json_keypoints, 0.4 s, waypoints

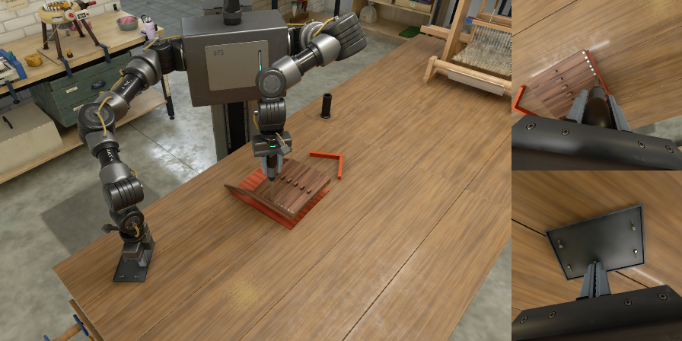R 614 -384 19, 0 0 -100, -98 21 0, 2. L 495 44 218, 0 0 -100, 0 -100 0, 35. Base. Camera 1377 -139 1008, -74 11 -66, 17 98 -3
{"right": {"points": [613.9, -383.4, 138.8, 624.7, -386.1, 18.9, 603.6, -381.5, 18.8]}, "left": {"points": [495.1, 43.4, 338.3, 494.9, 16.7, 218.1, 494.9, 71.3, 218.4]}, "base": [0.0, 0.0, 0.000]}

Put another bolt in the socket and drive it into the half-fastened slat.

{"right": {"points": [605.4, -365.9, 193.3, 615.5, -367.0, 73.3, 595.8, -363.6, 73.3]}, "left": {"points": [495.3, 43.5, 332.1, 495.1, 21.6, 212.0, 495.1, 66.2, 212.2]}, "base": [0.0, 0.0, 0.001]}
